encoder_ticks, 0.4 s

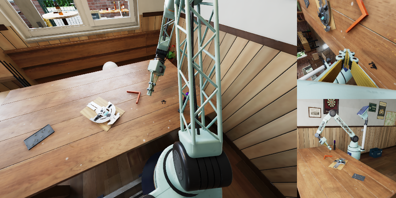R joints 21 42 110 21 73 -52, 544 -68 871, -49 55 -68, 10 -74 -67, 0. Torso joints 12. Base. Head -25 49. Camera 50 177 1438, 59 -28 -76, -43 -90 0
2282,2522,3305,2288,2876,1453,0,12,0,0,2048,1758,2609

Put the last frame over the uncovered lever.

2283,2473,3345,2258,2803,1540,40,12,0,0,2048,1759,2609
